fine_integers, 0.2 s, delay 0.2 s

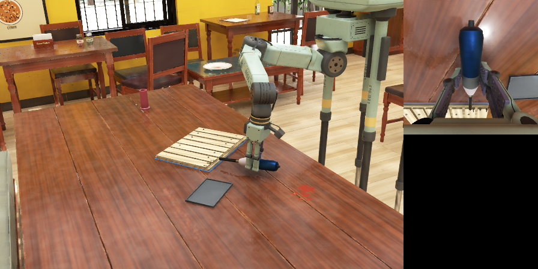R 744 276 43, 6 -8 -99, 82 57 1, 37. Base. Camera 1398 1373 690, -36 -85 -39, -91 41 -5
74445,27589,4264,14191,26983,-646,3668,0,0,0

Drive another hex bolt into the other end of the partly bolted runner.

75742,27294,3912,14184,26981,-637,1977,0,1,0
